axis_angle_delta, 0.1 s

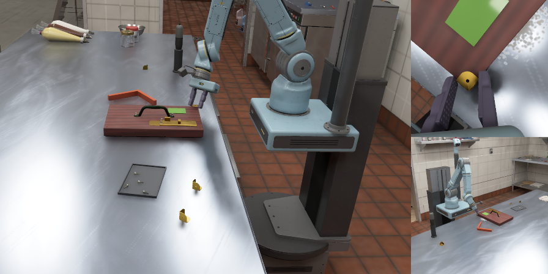R 432 52 42, 29 39 -88, 77 -64 -3, 30. Base. Camera 579 1468 586, -13 -89 -43, -99 11 7

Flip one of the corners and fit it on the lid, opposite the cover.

position: 0.1 0.0 0.0; gripper: 4.4
base: 0.0 0.0 0.0
